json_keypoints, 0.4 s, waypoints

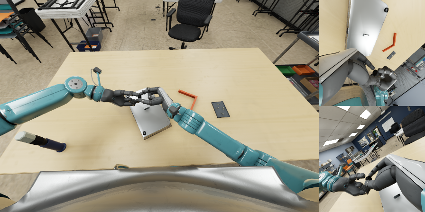R 415 67 994, 11 97 -20, 99 -11 4, 5, tips 15 32 124, 16 61 125, 7 44 68. L 415 85 989, -9 -98 19, -2 19 98, 14, tips 14 -26 125, 16 -66 125, 7 -44 69. Base. Head -1 58. Camera 131 -2 1368, 53 -1 -85, -2 -100 0
{"right": {"points": [400.8, -49.5, 1017.7, 402.1, 68.6, 993.0, 427.2, 65.8, 994.0], "thumb": [15.1, 32.2, 124.5], "index": [15.7, 61.5, 125.5], "middle": [6.6, 43.5, 67.8]}, "left": {"points": [426.3, 201.8, 965.9, 414.7, 87.8, 1005.5, 415.4, 81.2, 971.9], "thumb": [14.5, -26.2, 124.6], "index": [15.7, -66.4, 125.0], "middle": [6.7, -44.4, 68.9]}, "base": [0.0, 0.0, 0.000], "head": [-0.022, 1.007]}

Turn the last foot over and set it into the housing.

{"right": {"points": [400.5, -55.8, 1019.0, 403.3, 61.8, 993.5, 423.2, 59.8, 994.3], "thumb": [15.3, 37.5, 123.0], "index": [15.7, 56.6, 124.0], "middle": [6.6, 43.5, 67.9]}, "left": {"points": [425.8, 212.1, 962.1, 414.8, 98.5, 1003.1, 415.9, 91.4, 968.8], "thumb": [14.7, -26.5, 124.7], "index": [15.6, -66.8, 125.0], "middle": [6.6, -44.9, 71.8]}, "base": [0.0, -0.2, 0.000]}
